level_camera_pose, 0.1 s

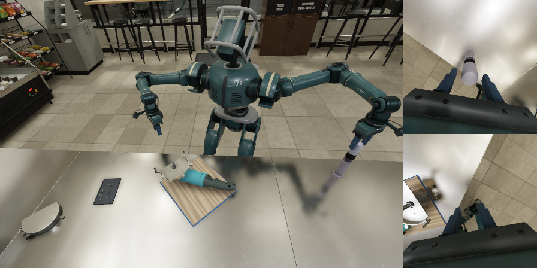R -281 685 809, 1 100 1, -55 0 83, 40. L 660 640 603, -1 100 0, -94 -1 -34, 58. Base. Camera 1618, -4 67 74, 100 6 0
R430671452501600501445500583040 L665660401499600500406499466058 B500500500

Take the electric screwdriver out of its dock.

L665665401499600500406499466058
